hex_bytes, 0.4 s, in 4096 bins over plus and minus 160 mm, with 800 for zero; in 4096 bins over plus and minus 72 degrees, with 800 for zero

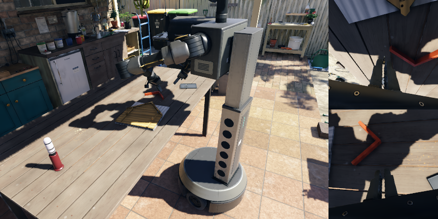R 64 659 1525, -59 79 14, 25 2 97, 7. L -59 655 1388, 36 88 31, -66 0 75, 6. Base. Camera 767, -2 51 86, 100 4 0

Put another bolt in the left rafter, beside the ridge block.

79291D80B6BD74E9EDEBCA1E7747827A686C755FFD800800800
